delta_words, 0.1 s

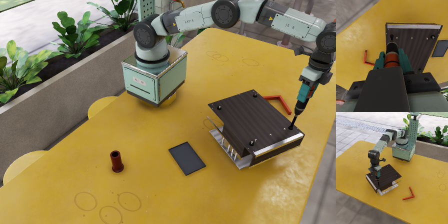R 486 603 734, 0 100 0, -80 0 -60, 34. Camera 911, 0 68 73, 100 0 0

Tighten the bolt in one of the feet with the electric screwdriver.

R up 1 tipaway 0 close 34
